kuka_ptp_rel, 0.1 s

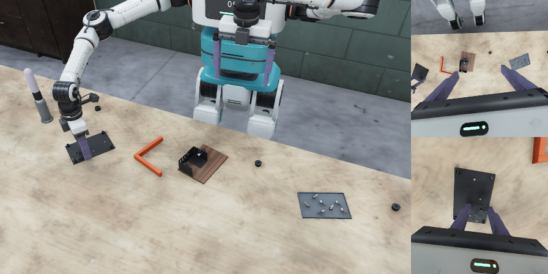R joints 71 49 -85 58 -96 76 -129, 547 -430 17, 0 0 -100, 66 76 0, 52. L joints 118 26 -91 93 -65 99 -112, 431 91 354, 0 0 -100, 0 100 0, 128. Torso joints 357. Base. Camera 1271 244 918, -70 -22 -68, -29 96 -1

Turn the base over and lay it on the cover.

R: PTP_REL {A1 0.00, A2 -0.04, A3 0.01, A4 -0.18, A5 0.05, A6 0.03, A7 -0.12}
L: PTP_REL {A1 -0.01, A2 -0.05, A3 -0.01, A4 -0.06, A5 0.00, A6 0.01, A7 -0.01}
